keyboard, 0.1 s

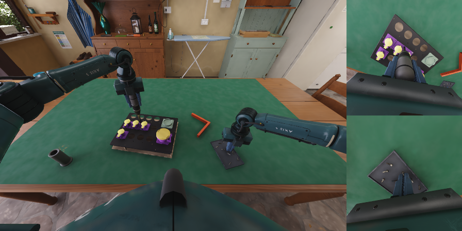R 282 522 303, 0 100 -6, 98 -1 -20, 2. L -184 346 440, 1 100 1, 97 -1 26, 35. Base. Head 0 44. Camera 538, 0 70 72, 100 0 0

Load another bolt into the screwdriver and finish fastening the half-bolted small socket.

R> x2 L> d1 f2 w1 x9
